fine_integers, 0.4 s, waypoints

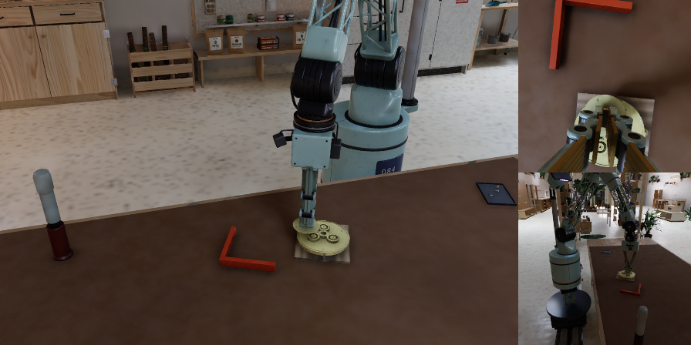R 381 -545 88, -1 -1 -100, -74 67 0, 6. Base. Camera 1111 -1125 736, -74 45 -49, 52 85 0
38130,-54493,8786,12694,-28597,159,641,0,0,0

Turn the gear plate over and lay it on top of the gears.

39704,-50645,7455,13333,-28479,31,6,1,2,0
